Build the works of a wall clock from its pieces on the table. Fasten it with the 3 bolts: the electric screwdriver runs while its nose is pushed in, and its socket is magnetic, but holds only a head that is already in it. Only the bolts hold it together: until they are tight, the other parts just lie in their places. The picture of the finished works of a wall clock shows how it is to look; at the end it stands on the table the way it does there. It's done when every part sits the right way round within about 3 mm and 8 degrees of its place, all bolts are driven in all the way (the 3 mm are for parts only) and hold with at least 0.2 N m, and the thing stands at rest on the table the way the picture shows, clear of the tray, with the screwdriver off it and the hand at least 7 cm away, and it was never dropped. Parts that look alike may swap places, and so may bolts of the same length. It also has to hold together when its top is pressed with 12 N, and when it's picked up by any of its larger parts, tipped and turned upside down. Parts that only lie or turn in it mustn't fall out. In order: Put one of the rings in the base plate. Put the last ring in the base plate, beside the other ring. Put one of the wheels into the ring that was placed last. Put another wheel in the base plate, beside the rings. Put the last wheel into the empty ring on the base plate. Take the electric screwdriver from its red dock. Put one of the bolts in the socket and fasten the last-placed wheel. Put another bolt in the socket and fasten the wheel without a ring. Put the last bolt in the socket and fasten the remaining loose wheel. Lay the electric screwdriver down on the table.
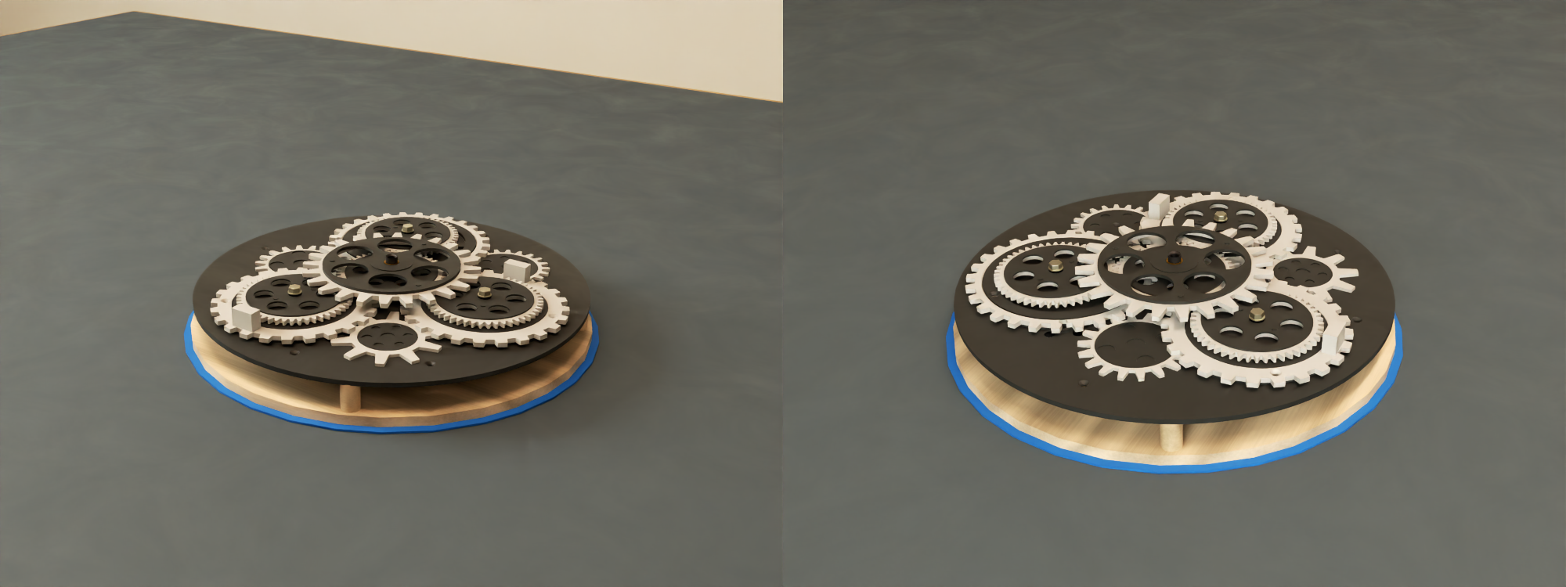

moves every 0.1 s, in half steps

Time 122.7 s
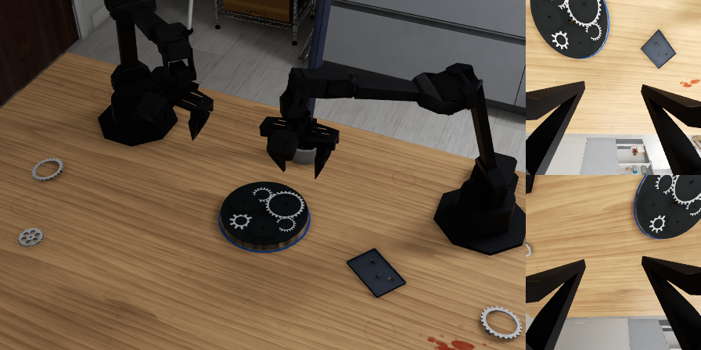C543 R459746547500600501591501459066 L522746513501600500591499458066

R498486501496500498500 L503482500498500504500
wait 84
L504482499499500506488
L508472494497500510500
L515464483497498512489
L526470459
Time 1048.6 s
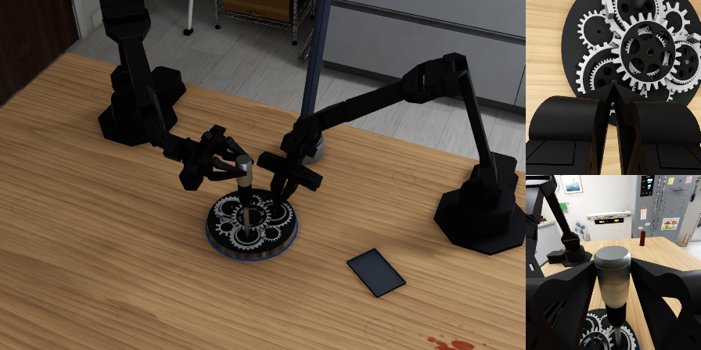C543 R493746518590508457457496410034 L512802541475594477410486540000

hold
hold
hold
hold
hold
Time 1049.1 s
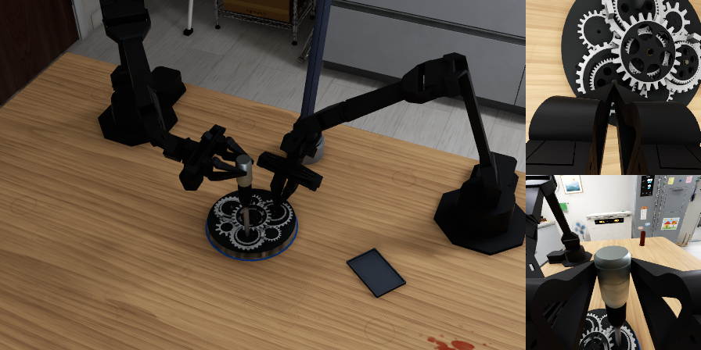C543 R493746518590508457457496410034 L512802541475594477410486540000

hold
hold
hold
hold
hold
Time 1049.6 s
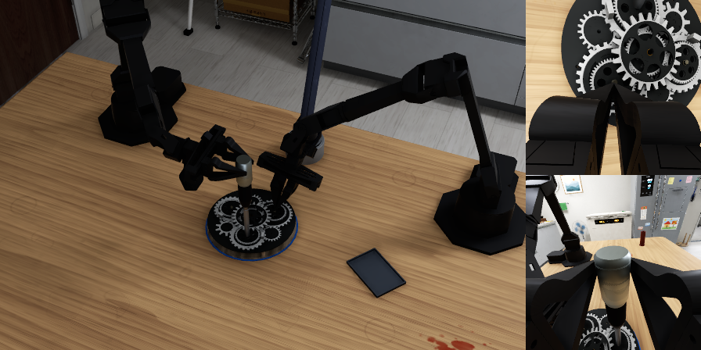C543 R493746518590508457457496410034 L512802541475594477410486540000

hold
hold
hold
hold
hold
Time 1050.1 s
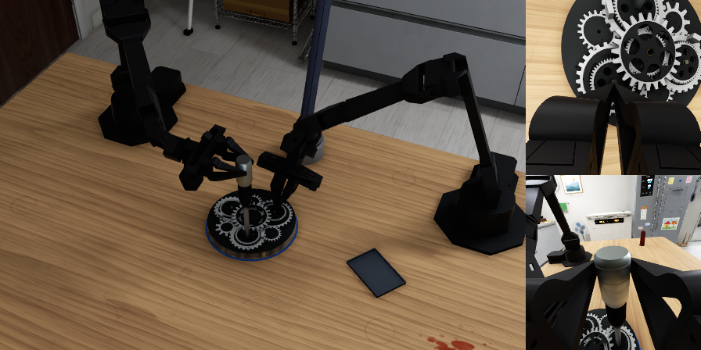C543 R493746518590508457457496410034 L512802541475594477410486540000

hold
hold
hold
hold
hold
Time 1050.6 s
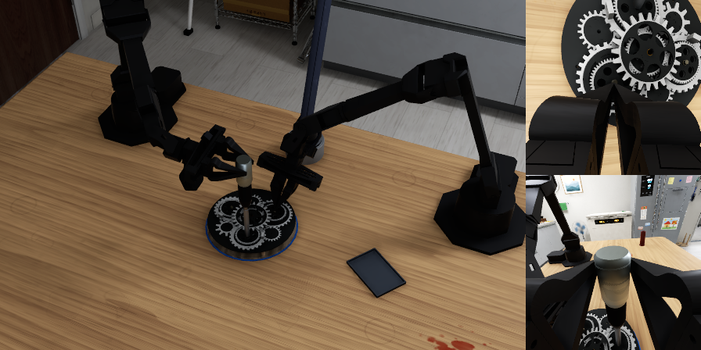C543 R493746518590508457457496410034 L512802541475594477410486540000

hold
hold
hold
hold
hold
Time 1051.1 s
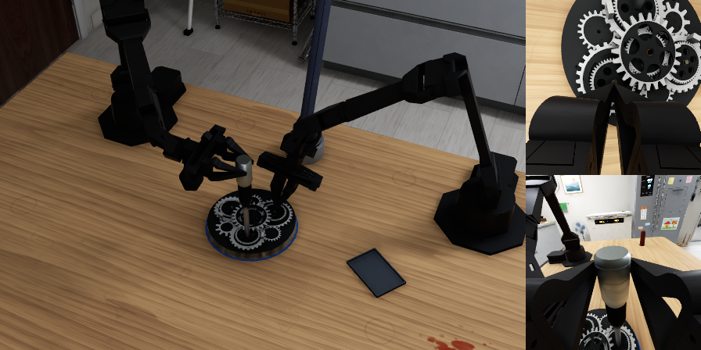C543 R493746518590508457457496410034 L512802541475594477410486540000

hold
hold
R445458454
hold
hold
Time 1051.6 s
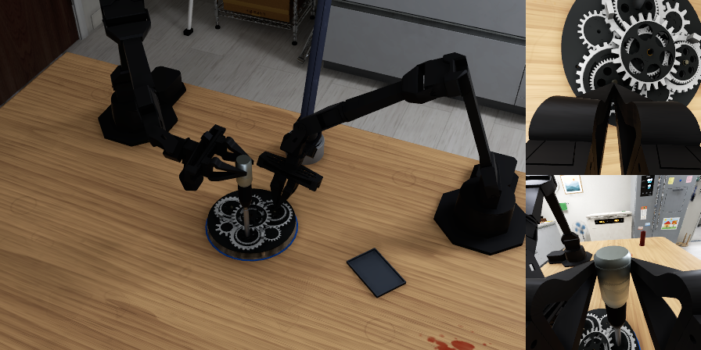C543 R493746518590508457457496410034 L512802541475594477410486540000

hold
hold
hold
hold
hold
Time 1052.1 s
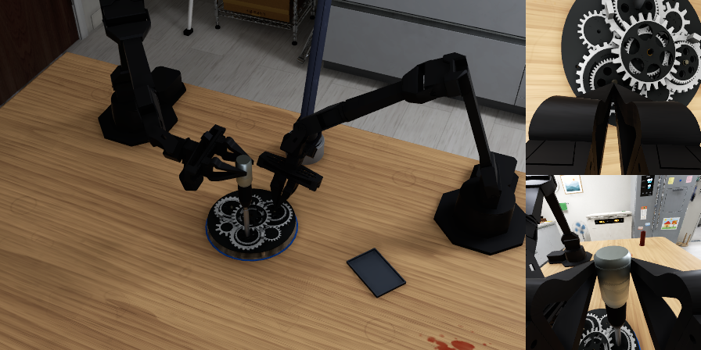C543 R493746518590508457457496410034 L512802541475594477410486540000

hold
hold
hold
hold
hold
